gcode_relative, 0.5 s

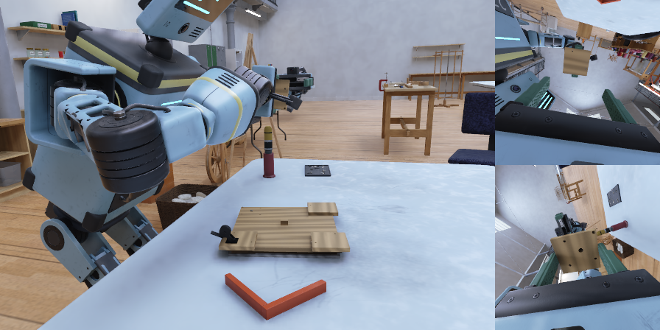R 420 41 329, 0 99 -12, -9 -12 -99, 73. L 428 179 349, 0 -100 -1, 100 0 0, 100. Base. Camera 647 -889 385, -30 92 -24, 95 30 -4

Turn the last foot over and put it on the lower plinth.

T1 G91 G1 X7.3 Y52.3 Z19.0 A5.7 B-4.0 C0.0 S63.4
